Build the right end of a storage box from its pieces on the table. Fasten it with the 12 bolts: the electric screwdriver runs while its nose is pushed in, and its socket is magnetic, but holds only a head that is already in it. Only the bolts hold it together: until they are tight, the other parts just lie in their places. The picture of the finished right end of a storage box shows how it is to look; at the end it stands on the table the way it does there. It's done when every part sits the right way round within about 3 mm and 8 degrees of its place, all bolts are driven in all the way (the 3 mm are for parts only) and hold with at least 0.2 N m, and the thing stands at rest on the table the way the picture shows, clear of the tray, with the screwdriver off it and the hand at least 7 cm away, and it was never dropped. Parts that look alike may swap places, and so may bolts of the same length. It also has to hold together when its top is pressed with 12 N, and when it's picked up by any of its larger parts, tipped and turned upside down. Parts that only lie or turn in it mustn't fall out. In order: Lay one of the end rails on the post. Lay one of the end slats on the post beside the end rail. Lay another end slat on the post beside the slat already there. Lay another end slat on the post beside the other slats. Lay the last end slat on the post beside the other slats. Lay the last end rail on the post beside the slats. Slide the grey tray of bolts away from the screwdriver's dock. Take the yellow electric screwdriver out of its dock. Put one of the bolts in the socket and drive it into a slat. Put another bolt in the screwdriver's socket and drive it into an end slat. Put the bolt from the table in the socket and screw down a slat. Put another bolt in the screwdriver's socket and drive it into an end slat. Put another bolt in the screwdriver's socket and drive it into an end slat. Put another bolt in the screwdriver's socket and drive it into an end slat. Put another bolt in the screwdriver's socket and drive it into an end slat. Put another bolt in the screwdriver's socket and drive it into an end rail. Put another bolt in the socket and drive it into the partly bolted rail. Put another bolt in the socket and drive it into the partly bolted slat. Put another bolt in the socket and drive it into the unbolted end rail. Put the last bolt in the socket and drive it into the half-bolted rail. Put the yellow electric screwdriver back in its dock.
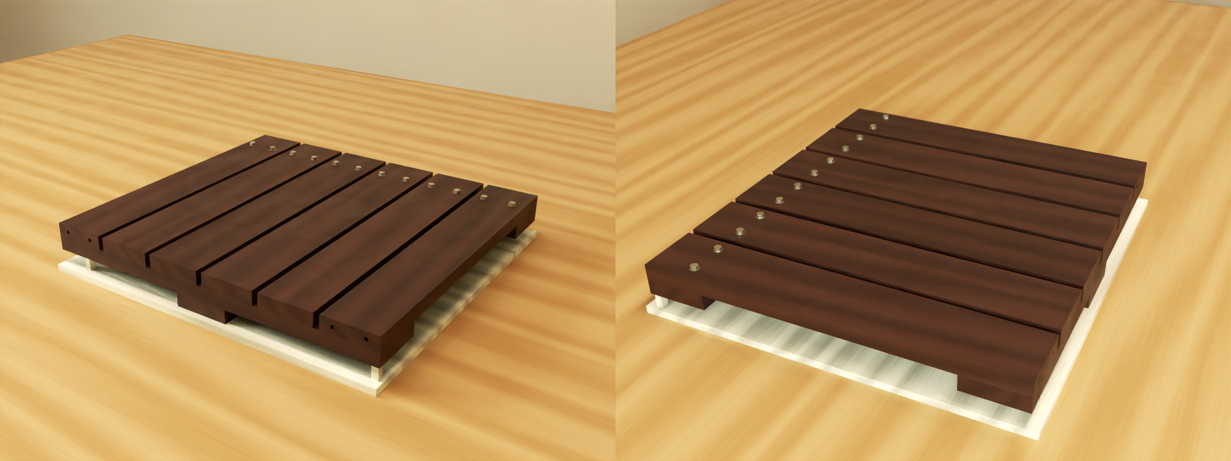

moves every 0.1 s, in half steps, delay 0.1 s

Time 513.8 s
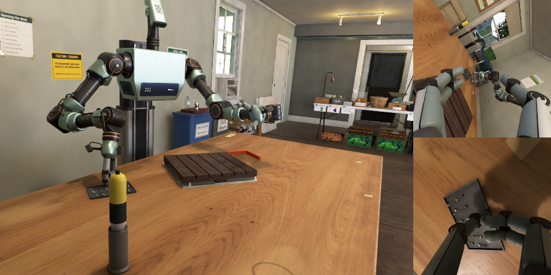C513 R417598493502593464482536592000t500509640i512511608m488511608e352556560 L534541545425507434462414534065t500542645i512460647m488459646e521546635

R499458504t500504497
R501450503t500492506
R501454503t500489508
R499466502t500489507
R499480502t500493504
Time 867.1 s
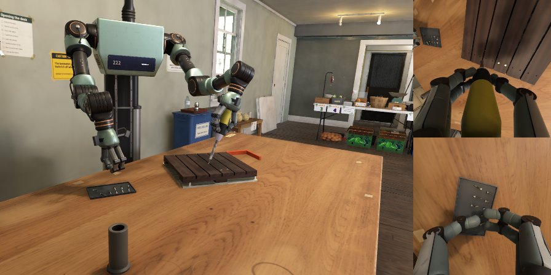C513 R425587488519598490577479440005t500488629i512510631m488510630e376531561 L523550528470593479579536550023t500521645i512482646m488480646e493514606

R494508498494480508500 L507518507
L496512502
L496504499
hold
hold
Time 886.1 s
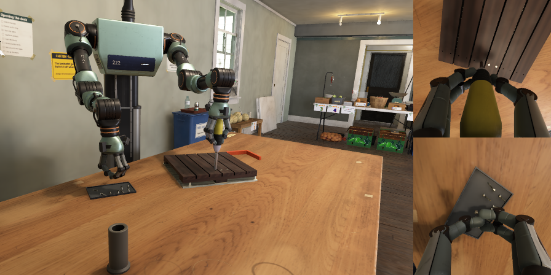C513 R425592488508599493592490462000t500496629i512503630m488502630e381527558 L517559523496600500582504557023t500521645i512482646m488479646e481509595

Lm500515495
L499516504
hold
L499518504
hold
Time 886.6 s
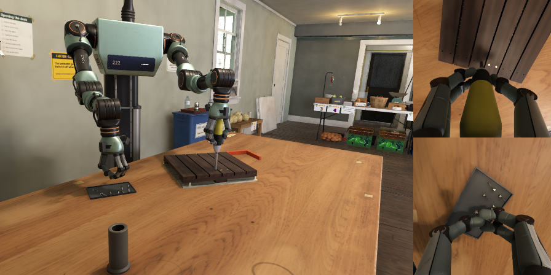C513 R425592488508599493592490462000t500496629i512503630m488502630e381527558 L517559523496600499582504557023t500521645i512482646m488480645e481509595

Lt500479492
hold
hold
hold
L499518504
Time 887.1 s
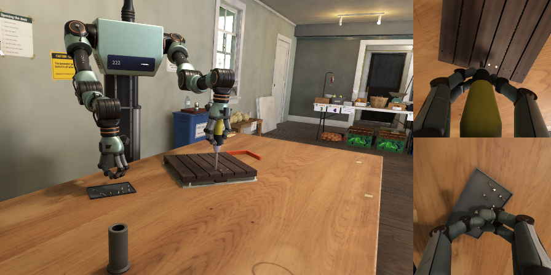C513 R425592488508599493592490462000t500496629i512503630m488502630e381527558 L517560523496600499582504557023t500521645i512482646m488480645e481509595

hold
hold
hold
hold
L499518504
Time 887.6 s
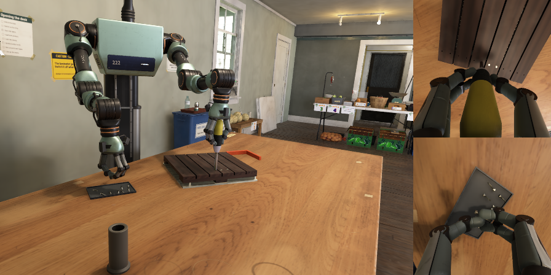C513 R425592488508599493592490462000t500496629i512503630m488502630e381527558 L517560523496600499582504557023t500521645i512482646m488480645e481509595

hold
hold
hold
L499518504
hold
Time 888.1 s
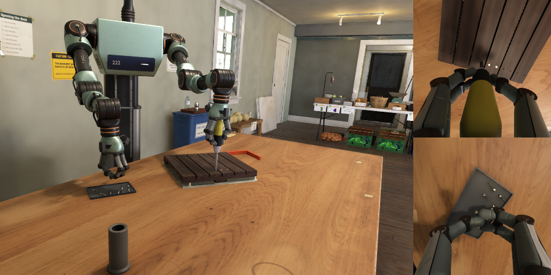C513 R425592488508599493592490462000t500496629i512503630m488502630e381527558 L517560523496600500582504557023t500521645i512482646m488480645e481509595

hold
L499518504
hold
hold
L498518506m500516495
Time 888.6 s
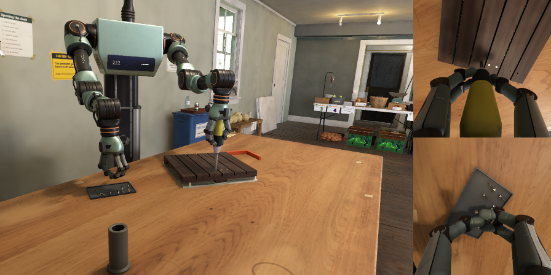C513 R425592488508599493592490462000t500496629i512503630m488502630e381527558 L517560523496600500582504557023t500521645i512482646m488480645e481509595

hold
L499518504
L499518504
hold
hold
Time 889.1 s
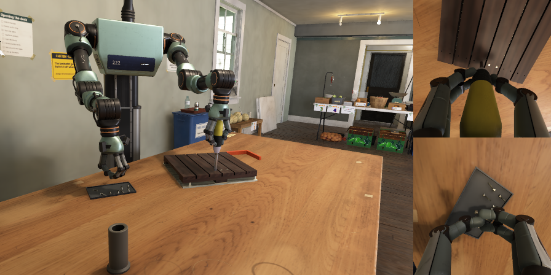C513 R425592488508599493592490462000t500496629i512503630m488502630e381527558 L517560523496600499582504557023t500521645i512482646m488480645e481509595

L499518504
hold
hold
L499518504
hold
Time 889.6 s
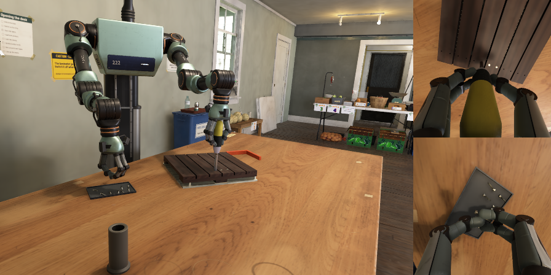C513 R425592488508599493592490462000t500496629i512503630m488502630e381527558 L517561523496600500582504557023t500521645i512482646m488480645e481509595

Lt500478491m500514495
L499520504
hold
L499518504
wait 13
L498514506
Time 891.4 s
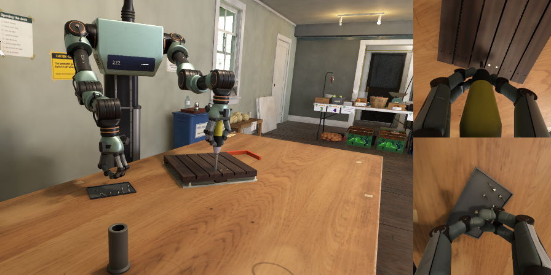C513 R424592488508599493592490462000t500496629i512503630m488502630e381527558 L517561523496600500582503557023t500521645i512482646m488480645e481509595

L498510506
L499504504
L499498504
L499494504m500515495
L499494504
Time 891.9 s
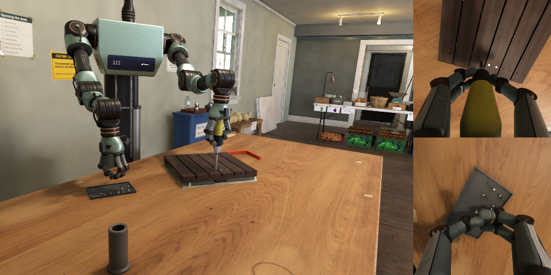C513 R425592488508599493592490462000t500496629i512503630m488502630e381527558 L517560523496600500582504557023t500521645i512482646m488479645e481510595

L499492504
L501486503t500479491
L504472501
L507458497i500517493
L505458496
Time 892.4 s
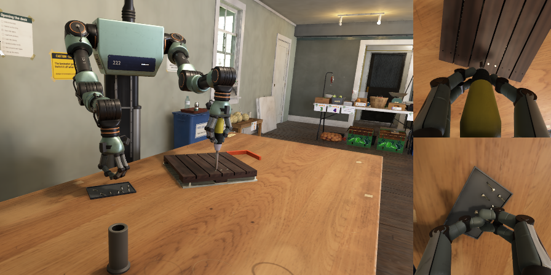C513 R425592488508599493592490462000t500496629i512503630m488502630e380527559 L518555522496600500582504557023t500521645i512482646m488479646e482508595

L502468497
L500480500
L499492502
hold
hold
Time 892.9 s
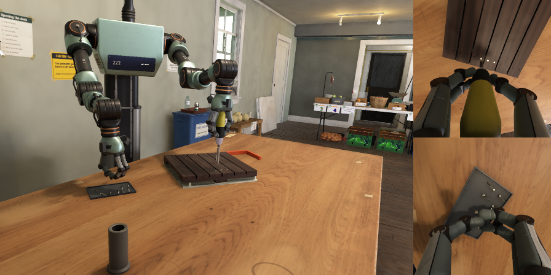C513 R425592488508599493592490462000t500496629i512503630m488502630e380527559 L519552521496600500582504557023t500521645i512482646m488479646e482506594

hold
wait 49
R499496502501506496500 L492492502497498505500
R501492503503514492500 L479488498493496510500
R502486504508534484500 L460482492490490522500
R504480505515554474500 L438476485485484533500
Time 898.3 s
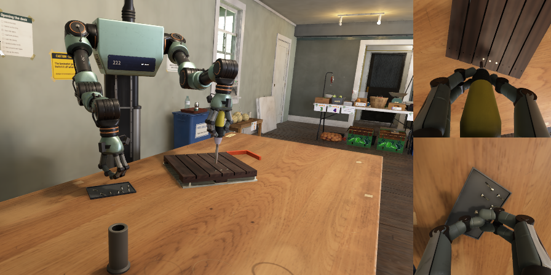C513 R425591488511599494588487454000t500496629i512503630m488502630e379528559 L516551521491599497581510558023t500521645i512482646m488479646e482507594

R504476505519566467500 L424472481481480543500
R504474505523568465500 L418478479482478548500
R504476505528568466500 L420484480484478549500
R507474504531568468500 L421492478484480549500
R506474506537568467500 L422500477486482550500
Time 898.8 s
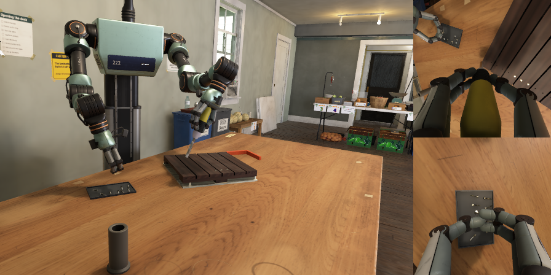C513 R428586489535594498547481414000t500496629i512503630m488502630e370531559 L498547516458589479560544567023t500521645i512482646m488479646e482512597

R506472506542568466500 L420508476486482553500
R506476506544564467500 L420512476489484553500
R507476507545560468500m500496498 L417518476492486552500
R507478507547554469500 L430516482493488543500
R508476506548550472500 L452512490493490532500
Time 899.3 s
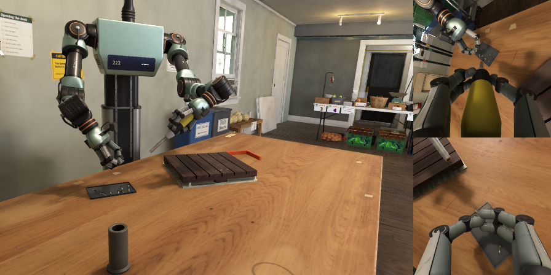C513 R431579491564577502483517403000t500496629i512503630m488502630e358535561 L475553509426556462519571567023t500521645i512482646m488479646e478519602

R513476509540540476500 L473504497495494518500
R518476512528526483500m500497498
R518480512516514491500t500505497
R517484511
R509492508
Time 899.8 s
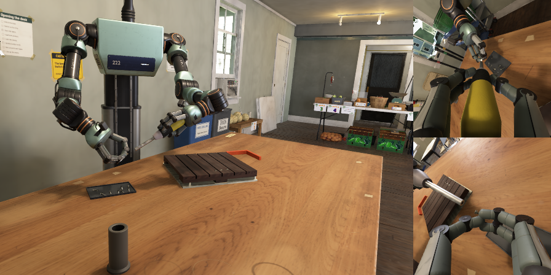C513 R436573492576565503463546419000t500496629i512503630m488502630e357536563 L470554508422546458508575566023t500521645i512482646m488479646e477520603

R504496505
Ri500496498
hold
hold
Rt500504497
hold
hold
hold
hold
hold
hold
hold
hold
hold
hold
hold
hold
Li500516494
hold
hold
hold
hold
hold
hold
hold
hold
hold
hold
Lm500516494
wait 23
R501496503
R504496505502500504500
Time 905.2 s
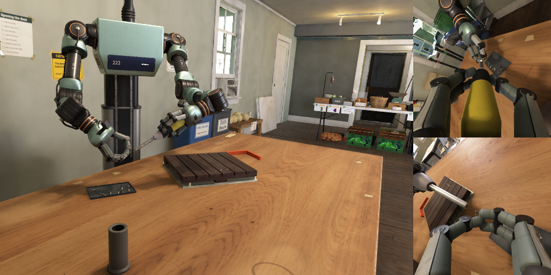C513 R437572493576565503463546419000t500496629i512503630m488502630e357536563 L470554508422546458508575566023t500521645i512482646m488479646e477520603

R507494507504500508500
R510490507507502512500
R511488505507502512500
R508490506505500511500
R506494506503500507500
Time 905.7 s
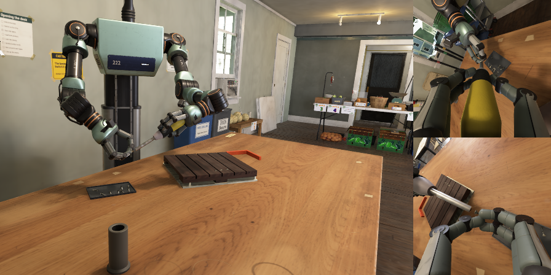C513 R439571494570572506459547422000t500496629i512503630m488502630e362535562 L470554508422546458508575566023t500521645i512482646m488479646e477520603

R504494505
R502494504
R501494503
R501496503
R502496504
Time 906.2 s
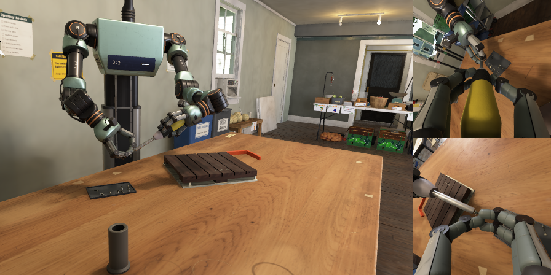C513 R440570494569572506458547422000t500496629i512503630m488502630e363535562 L470554508422546458508575566023t500521645i512482646m488479646e477520603

hold
R499498504
hold
R499500504
R501498503502498501500
R501498503501496506500
